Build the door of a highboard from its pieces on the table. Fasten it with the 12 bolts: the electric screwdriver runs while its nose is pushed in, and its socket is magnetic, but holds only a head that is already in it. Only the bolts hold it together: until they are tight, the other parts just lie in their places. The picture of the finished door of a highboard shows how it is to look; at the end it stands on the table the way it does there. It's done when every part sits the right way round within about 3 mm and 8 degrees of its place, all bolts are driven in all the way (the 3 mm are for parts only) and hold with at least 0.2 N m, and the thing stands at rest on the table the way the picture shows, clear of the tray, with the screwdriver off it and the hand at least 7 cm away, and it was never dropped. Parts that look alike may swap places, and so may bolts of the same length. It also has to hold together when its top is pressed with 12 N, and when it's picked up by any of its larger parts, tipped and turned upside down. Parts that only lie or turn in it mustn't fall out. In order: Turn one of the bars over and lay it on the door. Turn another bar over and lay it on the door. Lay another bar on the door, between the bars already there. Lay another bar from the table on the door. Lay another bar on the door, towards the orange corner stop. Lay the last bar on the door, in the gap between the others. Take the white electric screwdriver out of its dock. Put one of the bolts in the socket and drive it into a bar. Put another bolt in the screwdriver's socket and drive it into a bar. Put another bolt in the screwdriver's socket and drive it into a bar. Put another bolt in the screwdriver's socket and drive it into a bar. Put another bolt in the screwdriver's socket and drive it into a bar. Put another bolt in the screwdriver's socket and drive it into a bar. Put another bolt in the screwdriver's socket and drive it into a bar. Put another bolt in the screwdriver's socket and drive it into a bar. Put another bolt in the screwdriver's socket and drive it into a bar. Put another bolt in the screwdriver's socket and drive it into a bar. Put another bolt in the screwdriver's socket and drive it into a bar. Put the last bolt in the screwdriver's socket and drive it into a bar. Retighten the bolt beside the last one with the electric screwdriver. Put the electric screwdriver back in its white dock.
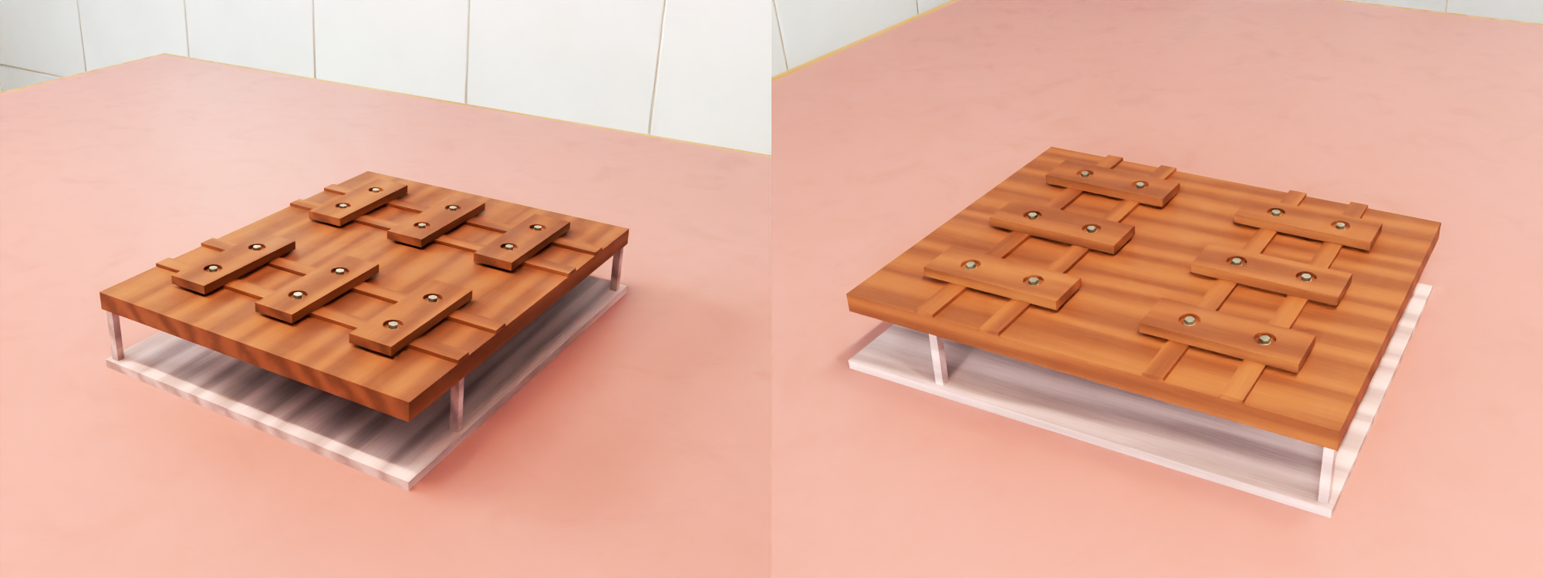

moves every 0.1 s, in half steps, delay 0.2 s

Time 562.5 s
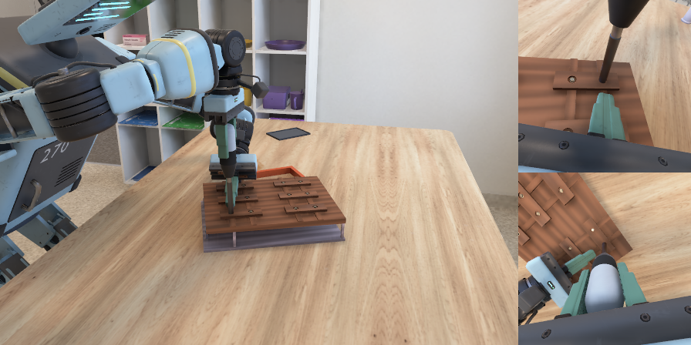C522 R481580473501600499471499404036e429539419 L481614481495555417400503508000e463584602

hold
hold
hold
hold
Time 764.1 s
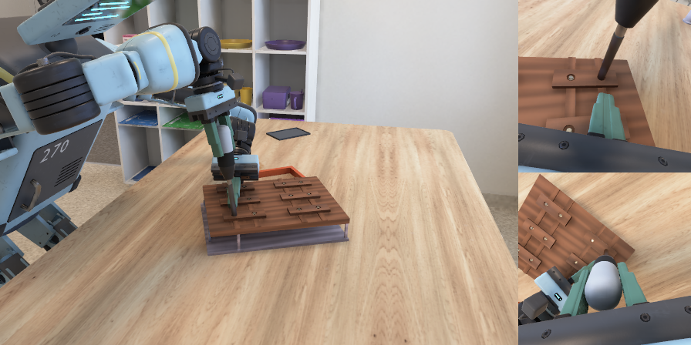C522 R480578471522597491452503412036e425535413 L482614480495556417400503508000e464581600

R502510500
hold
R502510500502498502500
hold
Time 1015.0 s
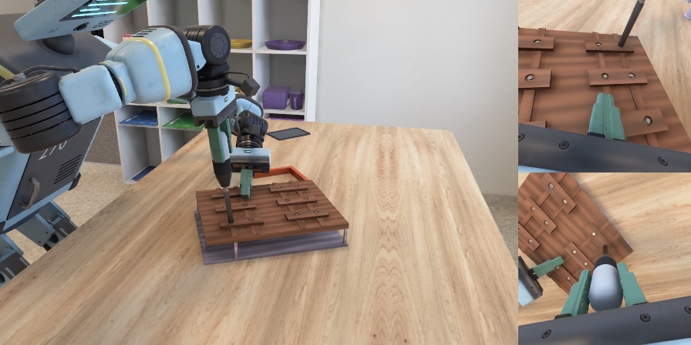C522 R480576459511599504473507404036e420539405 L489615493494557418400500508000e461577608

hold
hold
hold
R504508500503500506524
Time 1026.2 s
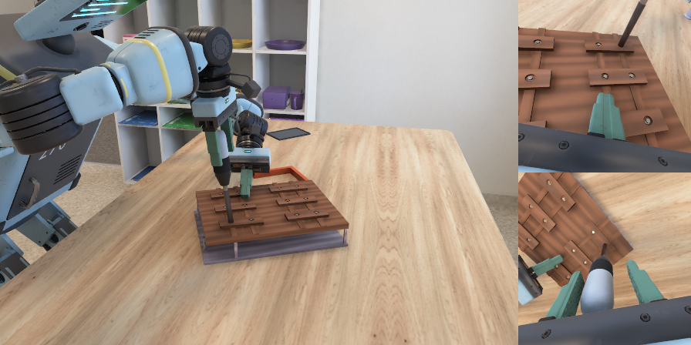C522 R480577459509599506473508404060e421540405 L489615493494557418400500508000e461577608

hold
hold
hold
hold
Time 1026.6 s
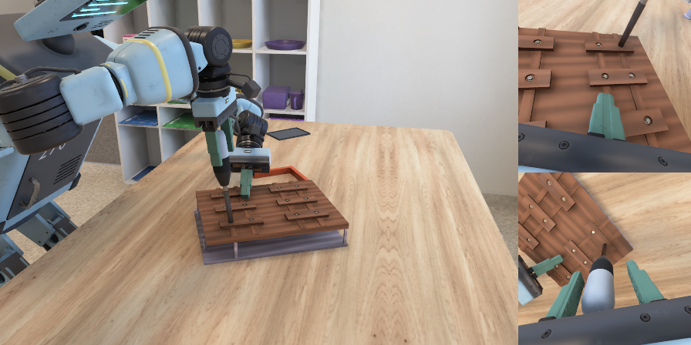C522 R480577459509599506473508404060e421540405 L489615493494557418400500508000e461577608

hold
hold
hold
hold
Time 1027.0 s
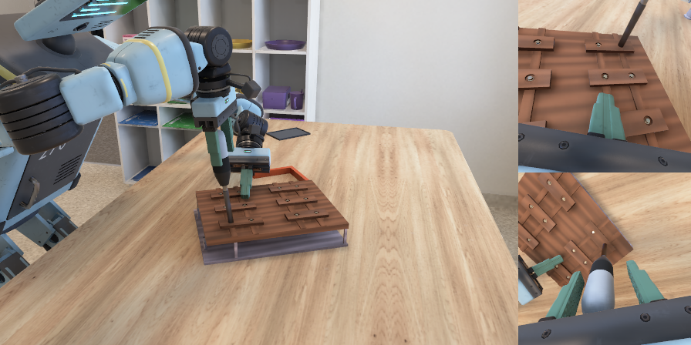C522 R480577459509599506473508404060e421540405 L489615493494557418400500508000e461577608

hold
hold
hold
hold
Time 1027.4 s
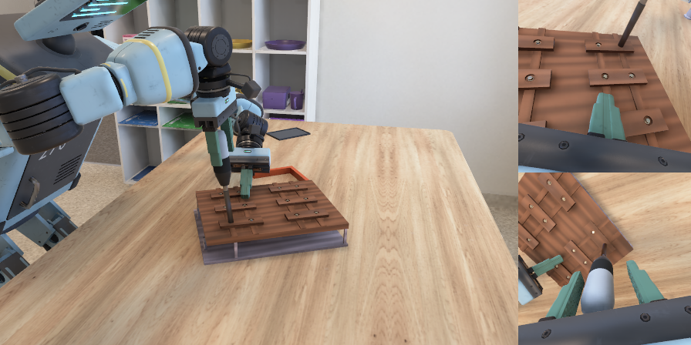C522 R480577459509599506473508404060e421540405 L489615493494557418400500508000e461577608

hold
hold
hold
hold
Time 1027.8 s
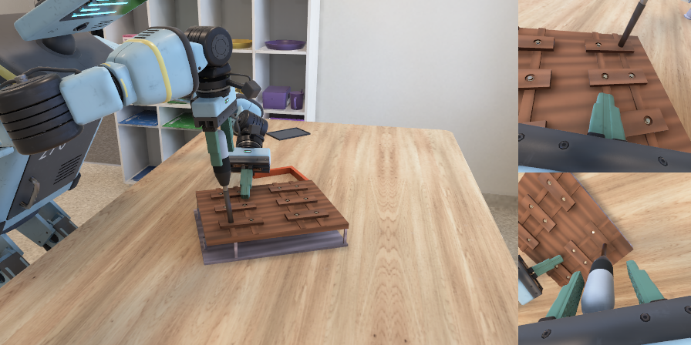C522 R480577459509599506473508404060e421540405 L489615493494557418400500508000e461577608

hold
hold
hold
hold
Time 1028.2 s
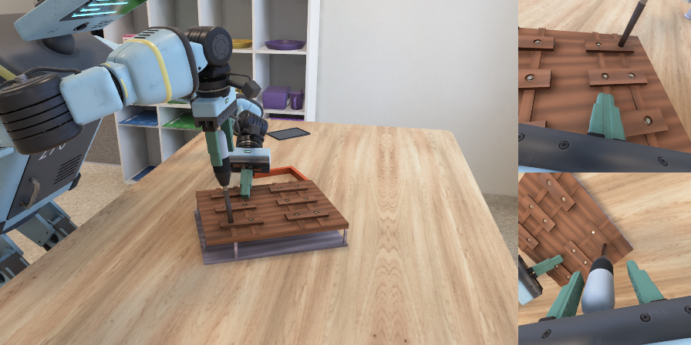C522 R480577459509599506473508404060e421540405 L489615493494557418400500508000e461577608

hold
hold
R506506501500500500503
R506510501
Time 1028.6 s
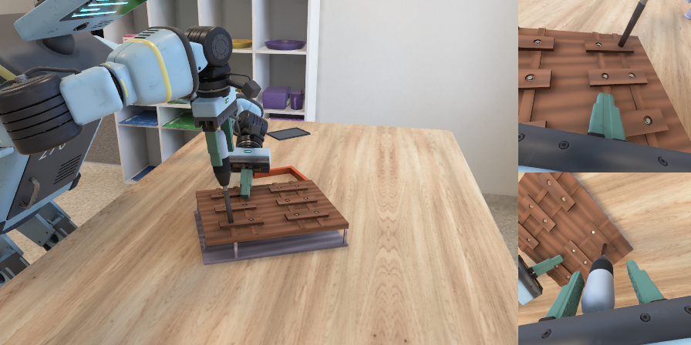C522 R480577459509599506473508404060e421540405 L489615493494557418400500508000e461577608

R504514502500500502495
R504518502
R504518504500502500500
R504516504
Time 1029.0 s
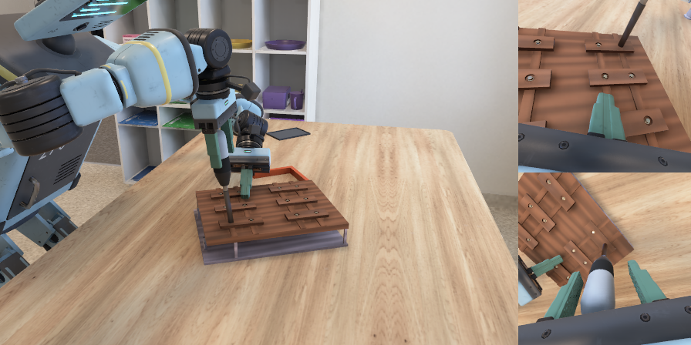C522 R480579460509599506473508404058e421541405 L489615493494557418400500508000e461577608

R504514502
hold
hold
R506502499500500500460
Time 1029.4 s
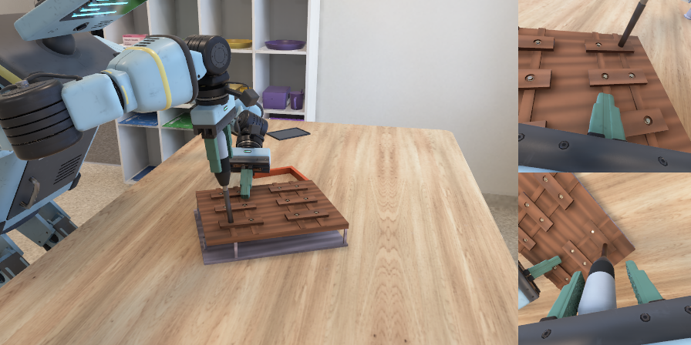C522 R479581460510599505472508404058e421542405 L489615493494557418400500508000e461577608

R506504499500500500460
R506504499498500502460
R506506497498500502490
R506504499502500502490
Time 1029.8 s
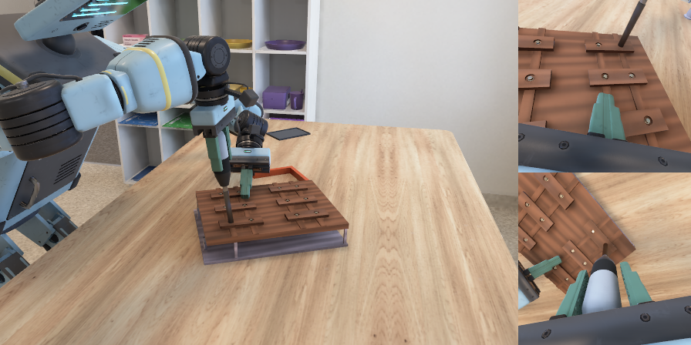C522 R479581461510599505472508404036e421542405 L489615493494556418400500508000e462577608

R506504499504500502490
R506502499502500502490
R504504500502498502490
R504504500504498502490
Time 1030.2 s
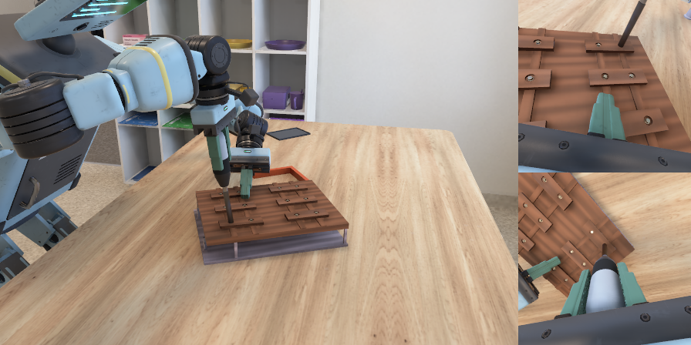C522 R480581460510599504471506404036e421541405 L489615493494557418400500508000e461577608

R506504499504500502490e496496496
R506504499
hold
hold
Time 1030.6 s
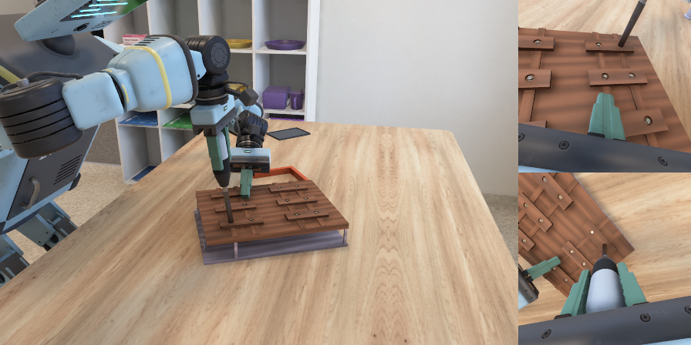C522 R479581460510599504472507404036e420541405 L489615493494556418400501508000e462578608

hold
hold
hold
R506504499
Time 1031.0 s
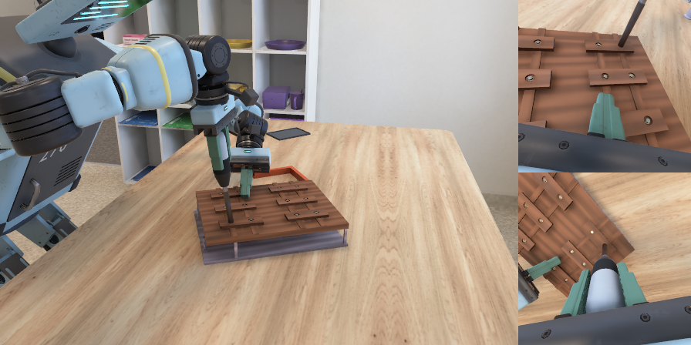C522 R479581460510599504472507404036e421540405 L489615493494557418400501508000e462578608

R508506497504500504500
R511502493509500507500
R513502493509500507500
R513502493509498507500
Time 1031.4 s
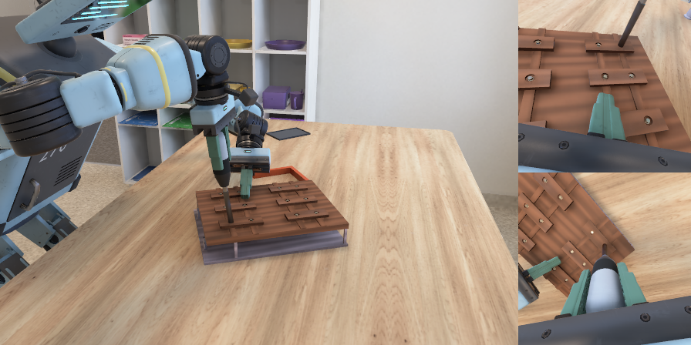C522 R480581460510599505472507404035e421541405 L489615493494557418400501508000e462578608

hold
R510502495507500505500
hold
hold
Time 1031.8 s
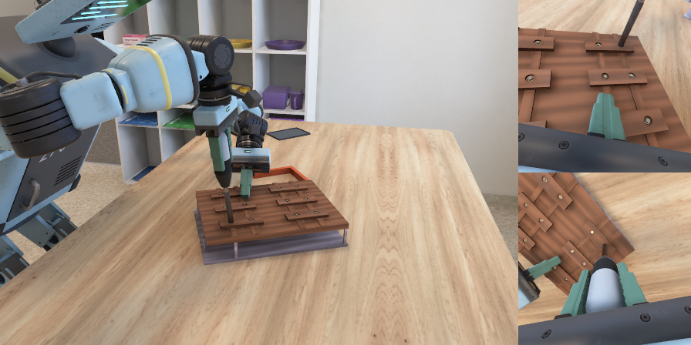C522 R480581459508599507472509404036e421541405 L489615493494557418400501508000e462578608

hold
hold
hold
hold
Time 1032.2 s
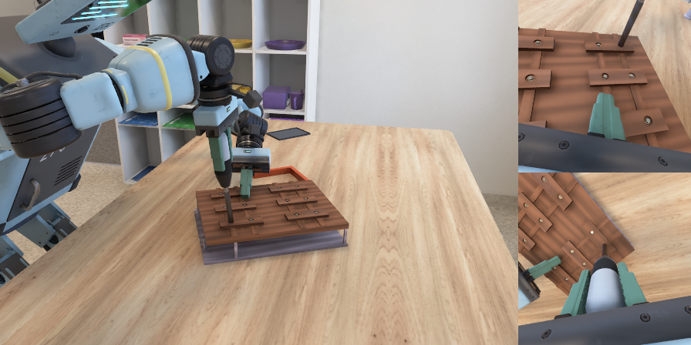C522 R480581459508599507472509404036e421541405 L489615493494556418400501508000e462578608

hold
R514502495507500507500
R516502494507500511500
R517500492509500513500
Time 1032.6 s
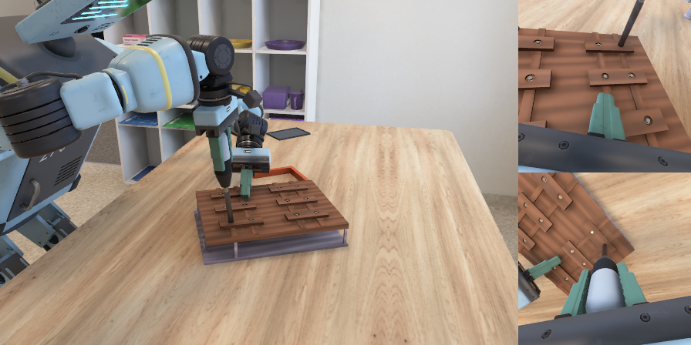C522 R480581459507599507472509404036e421541405 L489615493494556418400501508000e462578608

R519500492509500513500
hold
R515500492507500509500
hold
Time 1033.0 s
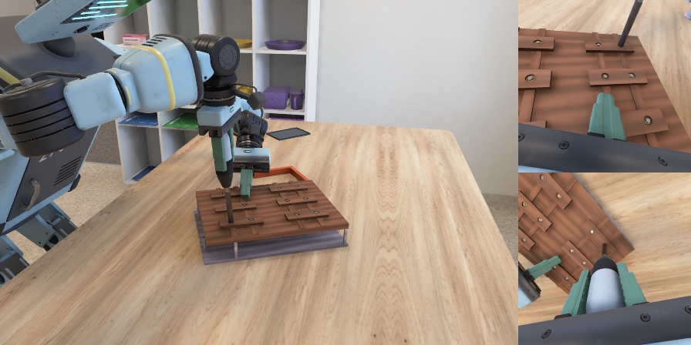C522 R481581459504600508472509404036e422542406 L489615493494557418400501508000e462578608

hold
hold
hold
hold
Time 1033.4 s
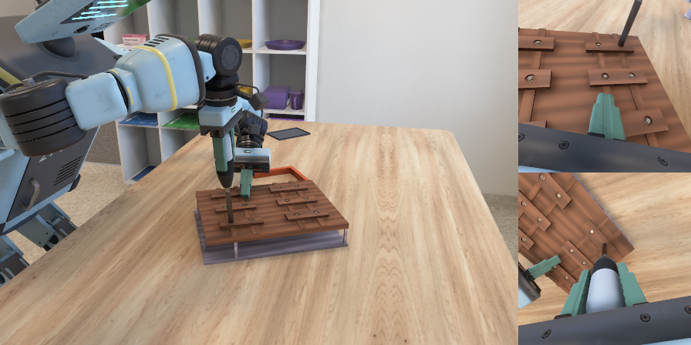C522 R481581459503600508472509404036e422542407 L489615493494557418400501508000e462578608

hold
hold
R518500494507500509500
R521500494507500511500
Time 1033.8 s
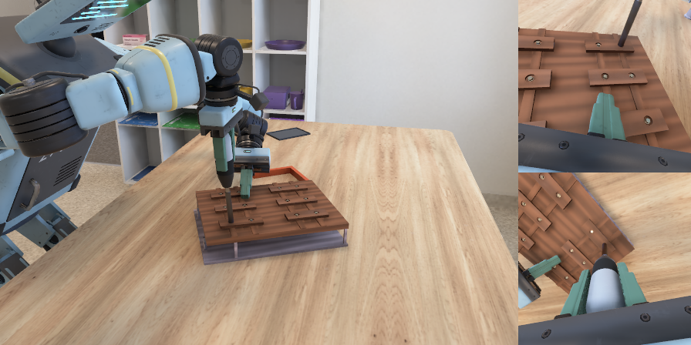C522 R481581459503600508472509404036e422542407 L489615493494557418400501508000e462578608

R524498496505500514500
R526498497504502516500
R526498497503502514500
R524500496
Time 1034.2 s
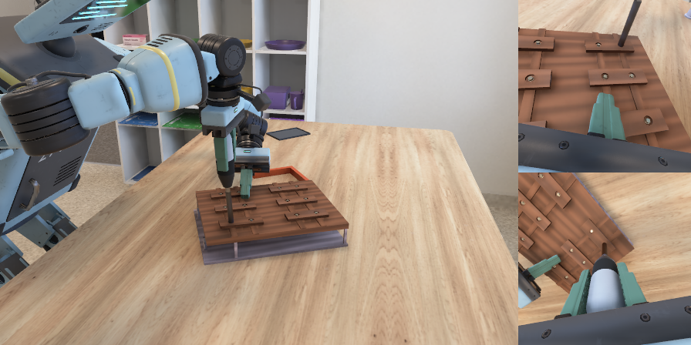C522 R482581459500600508472508404035e424542409 L489615493494557418400501508000e462578608

R522498496
hold
hold
hold
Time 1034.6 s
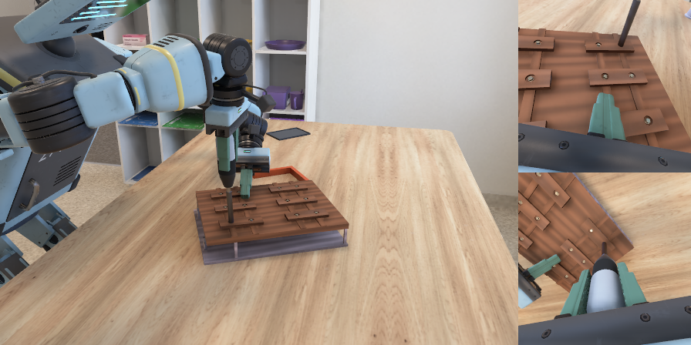C522 R483581459498600508472507404036e424542410 L489615493494557418400501508000e462578608

hold
hold
hold
R522498496503500508500
